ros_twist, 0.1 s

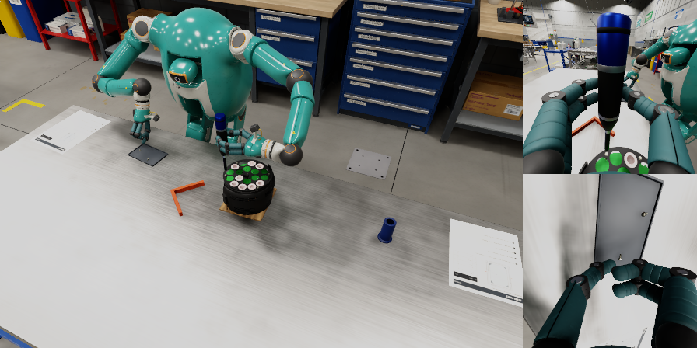R 338 -130 39, 33 2 -95, 94 6 33, 0, tips 0 0 146, 12 11 108, -12 11 109. L 472 364 291, 0 -100 -2, -100 0 0, 28, tips 0 23 145, 12 -22 146, -12 -22 146. Base. Camera 1305 875 1007, -68 -31 -67, -41 91 -1

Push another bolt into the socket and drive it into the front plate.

right_twist: {linear: {x: 0.000, y: 0.000, z: 0.000}, angular: {x: 0.00, y: 0.00, z: 0.00}}
right_gripper: {position: 0.000}
right_thumb: {thumb_x: 0.000, thumb_y: 0.000, thumb_z: 0.000}
right_index: {index_x: 0.000, index_y: 0.000, index_z: 0.000}
right_middle: {middle_x: 0.000, middle_y: 0.000, middle_z: 0.000}
left_twist: {linear: {x: -0.001, y: 0.002, z: 0.009}, angular: {x: 0.00, y: 0.00, z: 0.00}}
left_gripper: {position: 0.014}
left_thumb: {thumb_x: 0.000, thumb_y: 0.000, thumb_z: 0.000}
left_index: {index_x: 0.000, index_y: 0.000, index_z: 0.000}
left_middle: {middle_x: 0.000, middle_y: 0.000, middle_z: 0.000}
cmd_vel: {linear: {x: 0.000, y: 0.000}, angular: {z: 0.00}}
